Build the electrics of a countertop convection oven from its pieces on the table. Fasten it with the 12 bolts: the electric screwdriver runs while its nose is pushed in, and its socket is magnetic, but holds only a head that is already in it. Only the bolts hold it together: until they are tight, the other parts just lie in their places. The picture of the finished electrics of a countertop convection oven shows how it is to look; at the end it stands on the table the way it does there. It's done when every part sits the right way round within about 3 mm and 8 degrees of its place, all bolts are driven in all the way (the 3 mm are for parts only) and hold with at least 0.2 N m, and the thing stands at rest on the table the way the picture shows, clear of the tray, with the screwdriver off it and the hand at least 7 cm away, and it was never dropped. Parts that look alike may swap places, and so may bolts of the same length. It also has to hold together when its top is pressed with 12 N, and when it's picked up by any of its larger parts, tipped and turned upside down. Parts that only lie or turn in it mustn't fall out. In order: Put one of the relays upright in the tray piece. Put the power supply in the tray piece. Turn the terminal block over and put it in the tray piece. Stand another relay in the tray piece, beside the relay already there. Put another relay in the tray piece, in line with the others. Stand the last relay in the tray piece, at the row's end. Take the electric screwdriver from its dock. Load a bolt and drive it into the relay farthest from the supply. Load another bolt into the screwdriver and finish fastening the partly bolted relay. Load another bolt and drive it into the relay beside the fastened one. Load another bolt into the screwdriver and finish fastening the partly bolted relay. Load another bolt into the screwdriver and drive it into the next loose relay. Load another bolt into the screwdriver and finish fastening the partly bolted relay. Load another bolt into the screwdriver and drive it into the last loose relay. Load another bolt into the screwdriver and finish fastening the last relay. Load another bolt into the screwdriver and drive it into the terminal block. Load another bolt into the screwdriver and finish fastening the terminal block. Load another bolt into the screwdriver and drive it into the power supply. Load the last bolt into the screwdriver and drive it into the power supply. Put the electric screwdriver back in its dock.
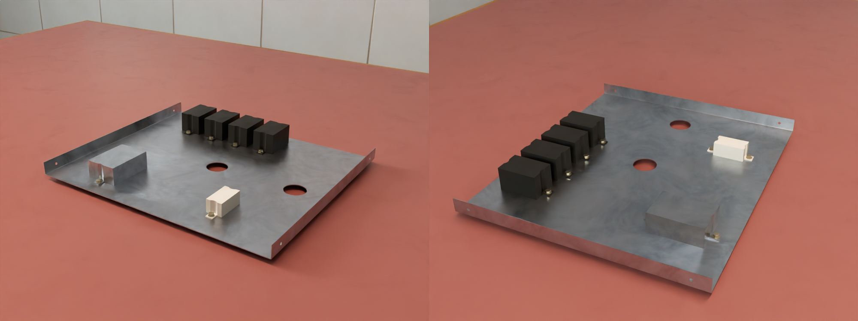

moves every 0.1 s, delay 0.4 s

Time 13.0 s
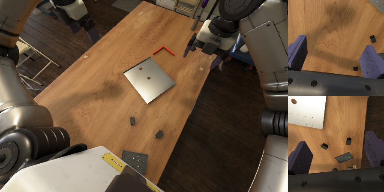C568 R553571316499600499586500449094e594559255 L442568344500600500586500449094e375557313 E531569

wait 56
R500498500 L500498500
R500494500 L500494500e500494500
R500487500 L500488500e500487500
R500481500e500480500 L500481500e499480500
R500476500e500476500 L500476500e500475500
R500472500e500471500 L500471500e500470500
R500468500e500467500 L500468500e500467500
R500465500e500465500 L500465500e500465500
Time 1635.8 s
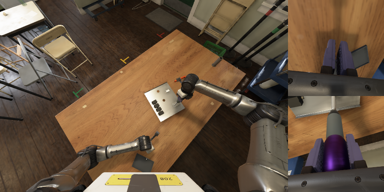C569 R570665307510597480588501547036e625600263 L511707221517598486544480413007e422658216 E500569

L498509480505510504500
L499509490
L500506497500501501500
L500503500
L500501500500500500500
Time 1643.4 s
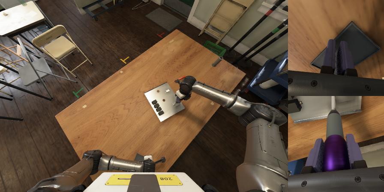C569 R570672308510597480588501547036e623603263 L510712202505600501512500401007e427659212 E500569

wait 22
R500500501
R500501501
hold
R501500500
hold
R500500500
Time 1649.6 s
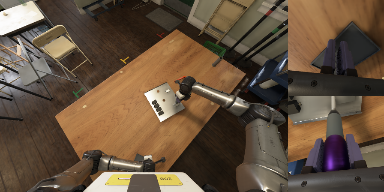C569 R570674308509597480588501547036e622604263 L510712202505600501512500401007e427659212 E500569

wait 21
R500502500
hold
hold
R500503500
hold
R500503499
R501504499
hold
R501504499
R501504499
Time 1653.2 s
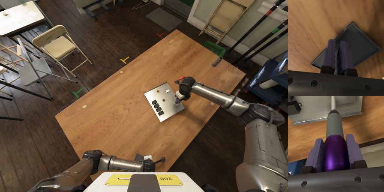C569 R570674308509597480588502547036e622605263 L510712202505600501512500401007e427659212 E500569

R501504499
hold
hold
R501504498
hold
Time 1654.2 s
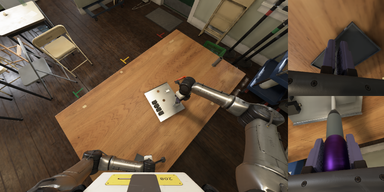C569 R570674308509598480588502547036e622605263 L510712202505600501512500401007e427659211 E500569

R501505498
hold
hold
hold
hold
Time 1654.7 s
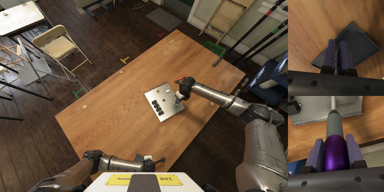C569 R570674308509597479588502547036e622605263 L510712202505600501512500401007e427659211 E500569

R501506498
hold
hold
hold
R500507498
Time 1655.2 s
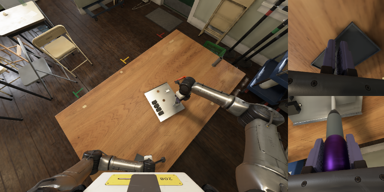C569 R570674308509597480588502547036e622605263 L510712202505600501512500401007e427659211 E500569

hold
hold
R501507498
hold
hold
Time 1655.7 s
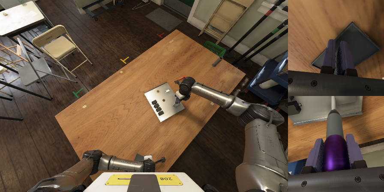C569 R570674308509597479588502547036e622605263 L510712202505600501512500401007e427659211 E500569

hold
hold
hold
R500508498
hold
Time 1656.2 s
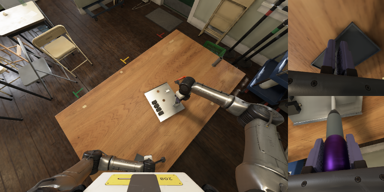C569 R570674308509597479588502547036e622605263 L510712202505600501512500401007e427659211 E500569

hold
R501508497
hold
hold
hold
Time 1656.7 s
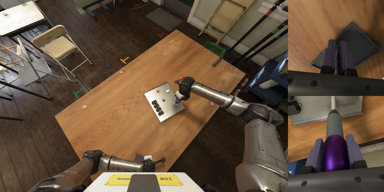C569 R570675308509597479588502547036e622605263 L510712202505600501512500401007e426659211 E500569

hold
hold
hold
hold
hold
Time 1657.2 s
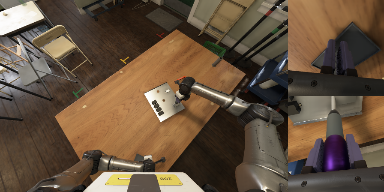C569 R570674308509597479588502547036e622605263 L510712202505600501512500401007e427659211 E500569

hold
hold
hold
hold
hold
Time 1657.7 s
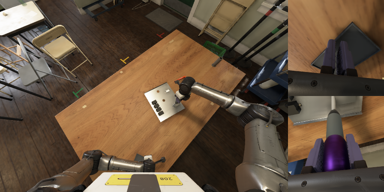C569 R570674308509597479588502547036e622605263 L510712202505600501512500401007e427659211 E500569

hold
hold
hold
hold
hold
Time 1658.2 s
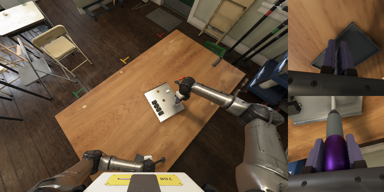C569 R570674308509597479588502547036e622605263 L510712202505600501512500401007e426659211 E500569

hold
hold
hold
hold
hold
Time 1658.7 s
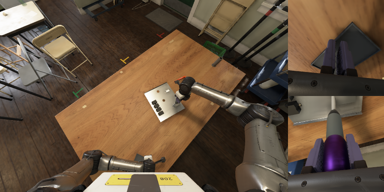C569 R570674308509597479588502547036e622605263 L510712202505600501512500401007e426659211 E500569

hold
hold
hold
hold
hold
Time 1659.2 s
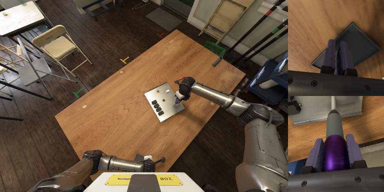C569 R570674308509597479588502547036e622605263 L510712202505600501512500401007e427659211 E500569

hold
hold
hold
hold
hold
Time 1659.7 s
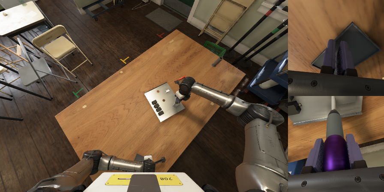C569 R570674308509597479588502547036e622605263 L510712202505600501512500401007e427659211 E500569

hold
hold
hold
hold
R501507498
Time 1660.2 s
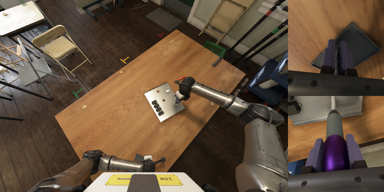C569 R570674308509597479588502547036e622605263 L510712202505600501512500401007e427659211 E500569

R501506498
R501504498
R501502498
R500501499
R500501499
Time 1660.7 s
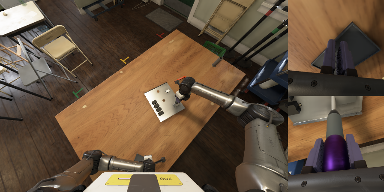C569 R570674308509597479588502547036e622605263 L510712202505600501512500401007e427659211 E500569

R500501499
hold
hold
hold
hold
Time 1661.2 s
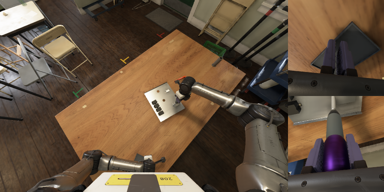C569 R570674308509597480588501547036e622605263 L510712202505600501512500401007e427659212 E500569

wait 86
R501501499
R501500499
R501500499
R501500499
R501499500
R501499500
R501499500
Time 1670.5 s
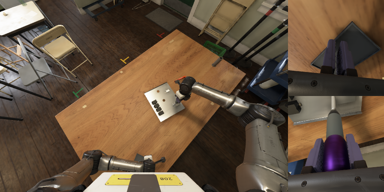C569 R570673308509598480588501547036e623605263 L510712202505600501512500401007e427659212 E500569

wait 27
R501500500
hold
R501500500
R501501500
hold
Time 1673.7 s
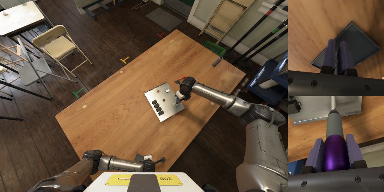C569 R570673308509598480588501547036e623604263 L510712202505600501512500401007e427659212 E500569

R500502499
hold
hold
hold
hold
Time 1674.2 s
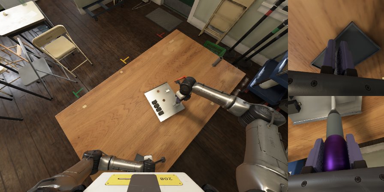C569 R571674308509598480588502547036e623605263 L510712202505600501512500401007e427659212 E500569

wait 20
R500503500
hold
R501504499
hold
R501504498500500499500
hold
hold
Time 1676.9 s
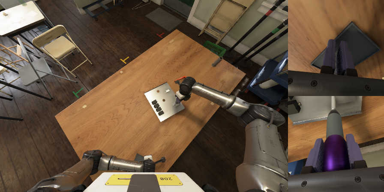C569 R570674308509597480588502547036e622605263 L510712202505600501512500401007e427659212 E500569

R501504499
hold
R501504498
R500504498
hold
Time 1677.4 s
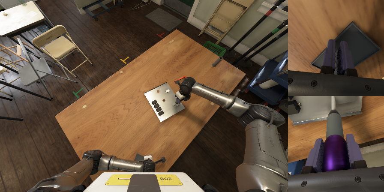C569 R571674308509598480588502547036e623605263 L510712202505600501512500401007e427659211 E500569

R501504499
hold
hold
R501504499
hold
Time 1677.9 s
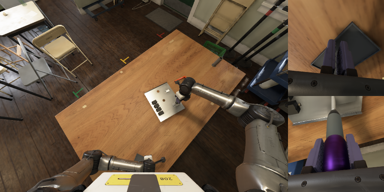C569 R570675308509598480588501547036e622605263 L510712202505600501512500401007e427659211 E500569

hold
R501504499
hold
hold
hold
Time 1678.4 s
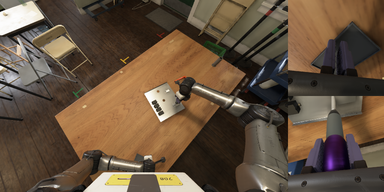C569 R571675308509597480588502547036e622605263 L510712202505600501512500401007e427659211 E500569

hold
hold
hold
hold
hold
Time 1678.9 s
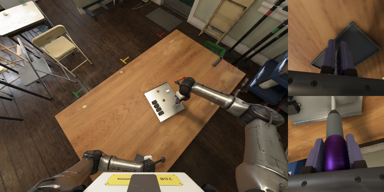C569 R571675308509597479588502547036e622605263 L510712202505600501512500401007e427659211 E500569

hold
hold
hold
hold
hold
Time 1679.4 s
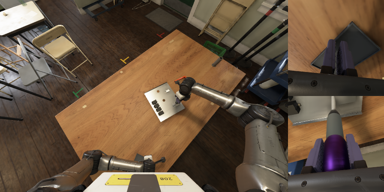C569 R571675308509597479588502547036e622605263 L510712202505600501512500401007e427659212 E500569

hold
hold
hold
hold
hold
